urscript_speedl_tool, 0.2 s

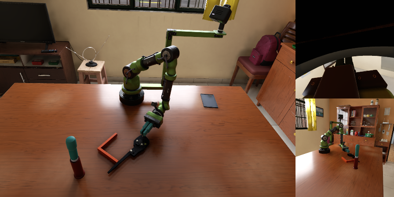R 15 743 676, -54 17 -82, 83 0 -55, 8. Camera 797, 3 61 79, 100 -5 0

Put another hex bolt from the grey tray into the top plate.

speedl(in_tool([0.018, 0.000, 0.003, 0.00, 0.00, 0.00]), a=5)
rq_move(254)
